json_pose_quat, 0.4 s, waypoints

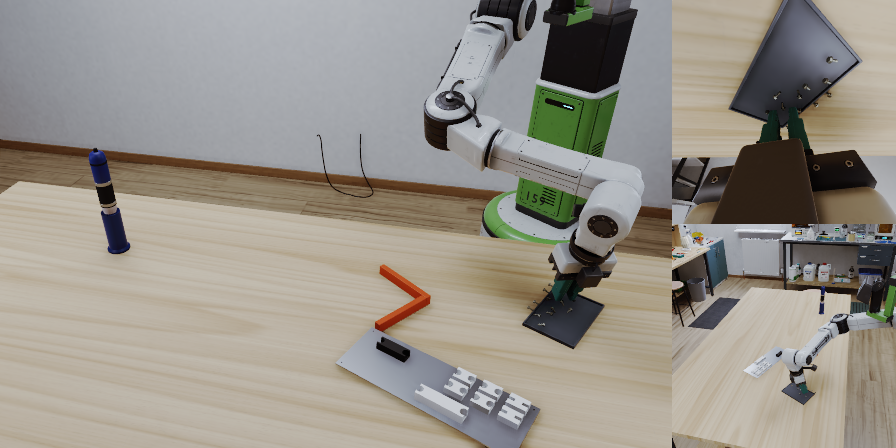R 628 409 32, -19 -25 -95, 81 -59 0, 15. Base. Camera 1517 776 721, -56 -64 -53, -75 66 0
{"arm": {"position": [0.628, 0.409, 0.032], "rotation": [0.068, 0.881, 0.446, -0.140], "gripper": 0.015}, "base": [0.000, 0.000, 0.000]}

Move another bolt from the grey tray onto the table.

{"arm": {"position": [0.623, 0.404, 0.021]}}
